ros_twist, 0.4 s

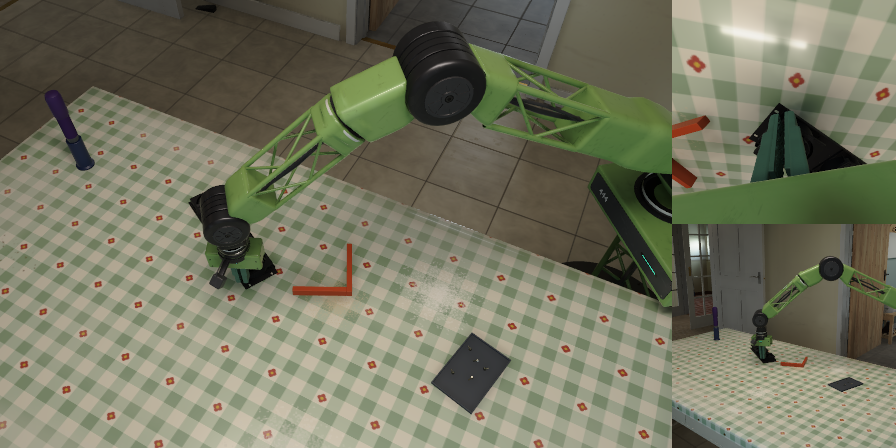R 1049 -23 24, -2 -5 -100, 97 -25 -1, 5. Base. Camera 978 693 1084, -12 -61 -78, -98 19 0

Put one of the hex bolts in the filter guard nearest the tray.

twist: {linear: {x: 0.008, y: -0.008, z: -0.003}, angular: {x: -0.01, y: 0.01, z: -1.62}}
gripper: {position: 0.000}
cmd_vel: {linear: {x: 0.000, y: 0.000}, angular: {z: 0.000}}
